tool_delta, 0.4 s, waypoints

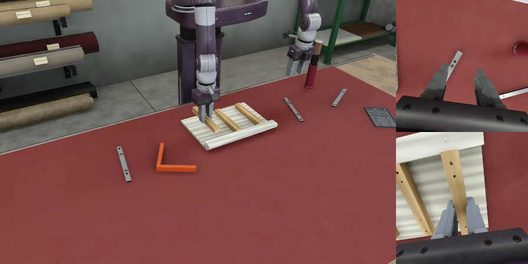R 37 715 1100, 1 100 -1, -88 0 -48, 20. L 419 640 1351, -7 99 13, 88 0 48, 48. Base. Camera 1543, 1 58 81, 100 -1 0

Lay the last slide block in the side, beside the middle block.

R500499529499499499480 B500500500
